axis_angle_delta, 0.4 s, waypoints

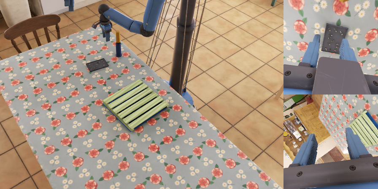R 610 224 516, -14 83 -55, -9 -56 -82, 58. L 432 74 197, 0 -1 -100, -55 83 -1, 42. Base. Camera 90 1712 1414, 3 -68 -74, -100 -7 2

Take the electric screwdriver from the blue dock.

right position: -0.1 0.1 0.0; rotation: 0.27 -0.49 -0.83 0.2
left position: -3.2 -1.2 1.7; rotation: -0.06 0.00 1.00 31.1; gripper: 8.0
base: 0.0 0.1 0.0
